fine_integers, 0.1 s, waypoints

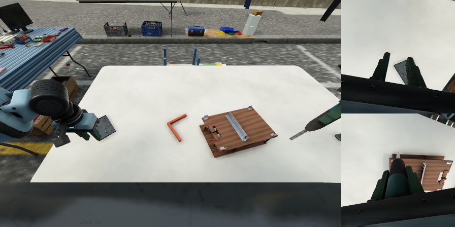R 383 -486 306, 0 0 -100, -50 86 0, 33. L 379 300 182, 0 0 -100, 0 100 0, 34. Base. Camera 159 0 605, 62 0 -78, 0 -100 0
38346,-48621,30608,8197,-30318,7,3260,37879,29986,18164,48,-31377,35,3362,0,0,0

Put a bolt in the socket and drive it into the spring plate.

38330,-48597,30607,8189,-30247,89,99,39725,30808,17516,52,-31380,37,922,-14,41,0
